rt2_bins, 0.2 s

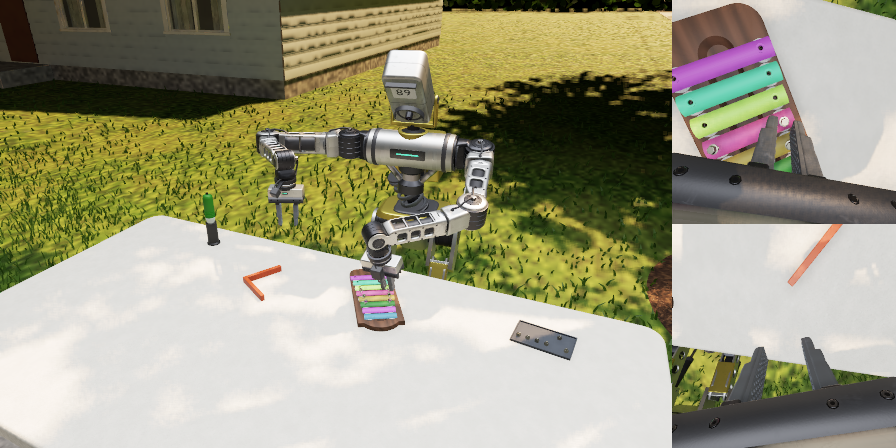R 349 -330 153, 0 0 -100, 31 -95 0, 40. L 448 39 46, -34 10 -93, 16 99 5, 16. Base. Camera 1642 364 835, -84 -34 -43, -37 93 -2

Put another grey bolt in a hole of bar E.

0 128 128 128 128 128 128 162 128 128 139 128 128 128 218 128 128 128
